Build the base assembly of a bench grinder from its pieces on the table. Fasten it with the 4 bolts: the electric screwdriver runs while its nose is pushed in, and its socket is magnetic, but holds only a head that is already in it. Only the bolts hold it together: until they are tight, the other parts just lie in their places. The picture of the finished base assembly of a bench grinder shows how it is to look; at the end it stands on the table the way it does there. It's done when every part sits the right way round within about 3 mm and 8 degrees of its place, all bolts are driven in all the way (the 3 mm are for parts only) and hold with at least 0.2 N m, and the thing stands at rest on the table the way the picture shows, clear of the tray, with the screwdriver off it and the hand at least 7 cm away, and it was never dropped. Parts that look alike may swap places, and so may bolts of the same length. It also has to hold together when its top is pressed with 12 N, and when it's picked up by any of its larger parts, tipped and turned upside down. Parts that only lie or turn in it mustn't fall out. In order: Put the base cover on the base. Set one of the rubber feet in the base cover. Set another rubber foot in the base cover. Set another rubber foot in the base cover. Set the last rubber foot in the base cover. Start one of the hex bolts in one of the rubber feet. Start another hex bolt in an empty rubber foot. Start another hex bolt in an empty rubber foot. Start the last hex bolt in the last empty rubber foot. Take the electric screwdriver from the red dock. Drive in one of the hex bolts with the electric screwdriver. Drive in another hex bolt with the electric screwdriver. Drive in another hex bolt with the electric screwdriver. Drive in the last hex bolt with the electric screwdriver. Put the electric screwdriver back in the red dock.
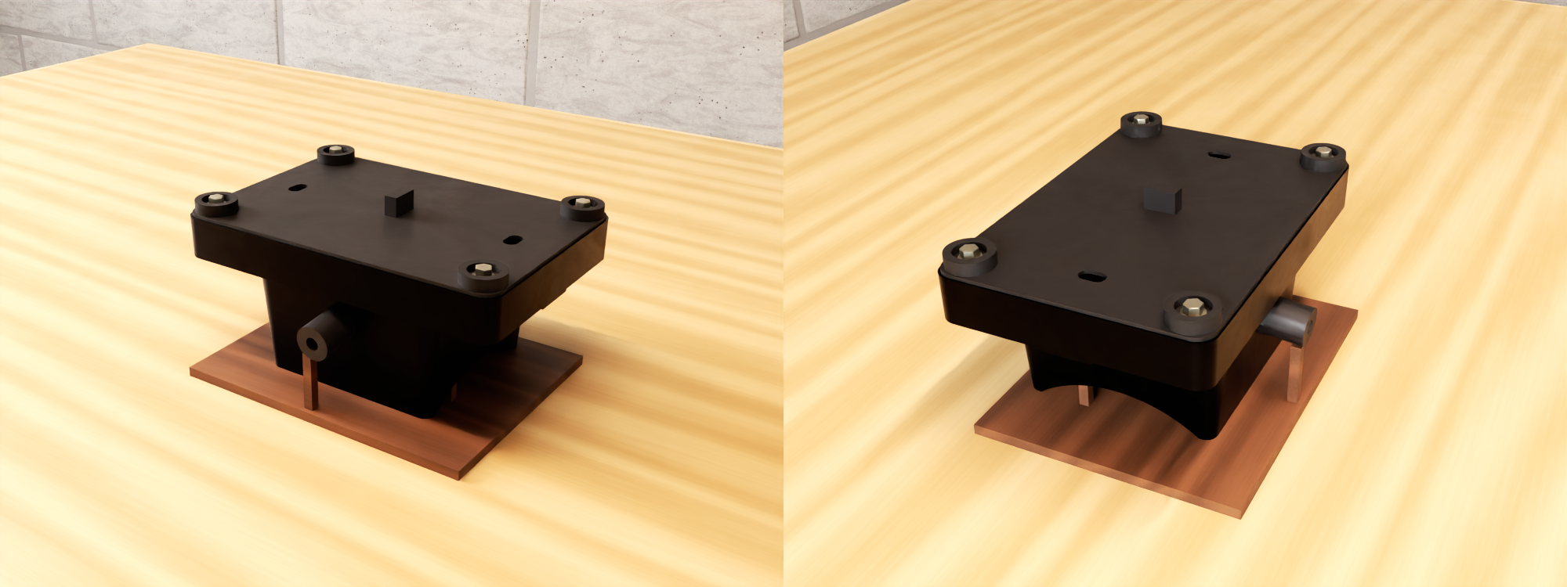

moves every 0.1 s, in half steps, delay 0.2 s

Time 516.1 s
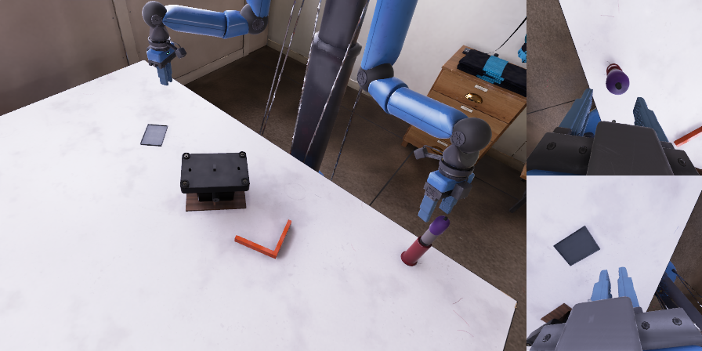C548 R428665498500600500534500594015e503614525 L624656366508598480408500461064e589614451

L497494507
hold
hold
hold
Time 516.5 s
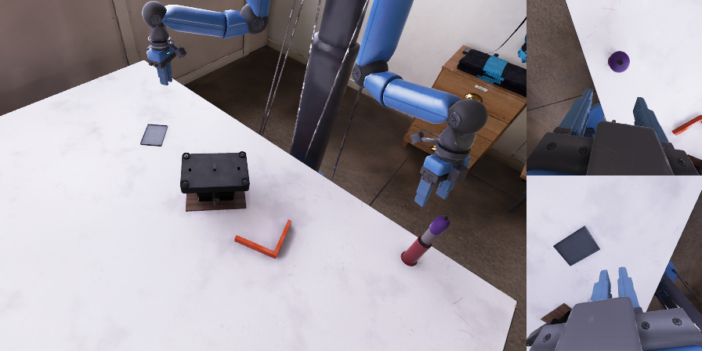C548 R428665498500600500534500594015e503614525 L622653370508598480408500461064e588614453

hold
hold
hold
hold
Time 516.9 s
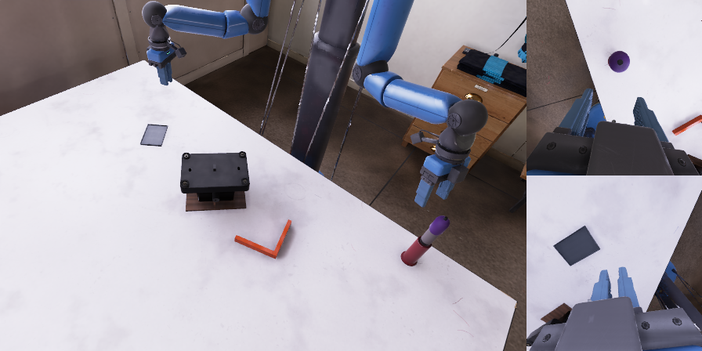C548 R428665498500600500534500594015e503614525 L622653370508598480408500461064e588614453

hold
hold
hold
hold
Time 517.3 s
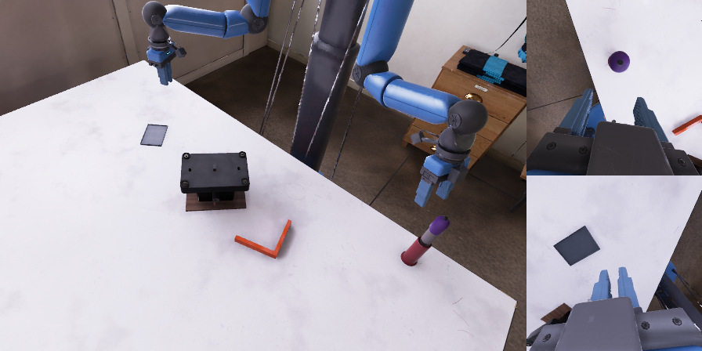C548 R428665498500600500534500594015e503614525 L622653370508598480408500461064e588614453

hold
hold
hold
hold
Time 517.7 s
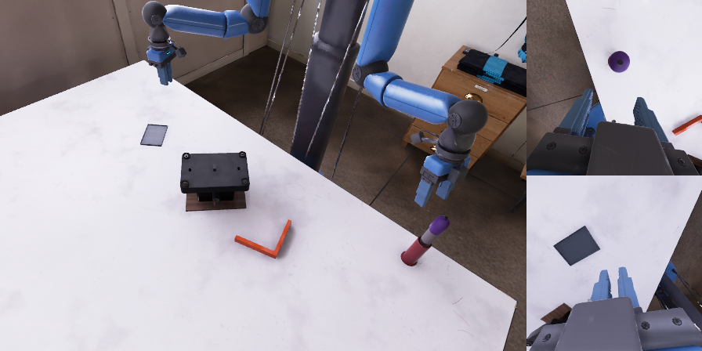C548 R428665498500600500534500594015e503614525 L622653370508598480408500461064e588614453

done
